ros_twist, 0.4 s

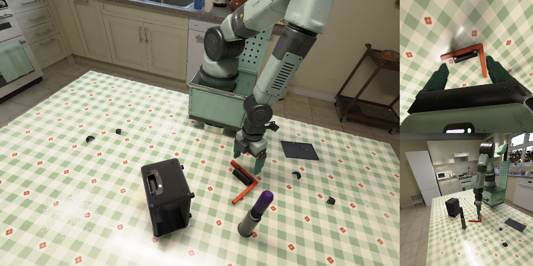R 284 164 90, 7 13 -99, 61 78 14, 88. Camera 764 76 651, -70 -14 -70, -28 95 9

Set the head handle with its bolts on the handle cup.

twist: {linear: {x: 0.003, y: 0.015, z: -0.060}, angular: {x: -0.50, y: -0.18, z: 0.17}}
gripper: {position: 0.088}
